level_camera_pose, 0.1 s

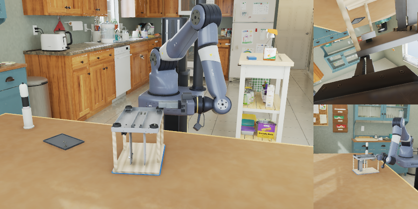R 18 306 1059, -100 0 6, -6 0 -100, 6. Base. Camera 484, 0 28 96, 100 0 0
R504577515400500506494500400006 B500500500

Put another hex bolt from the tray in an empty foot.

R504577515400500506494500400021
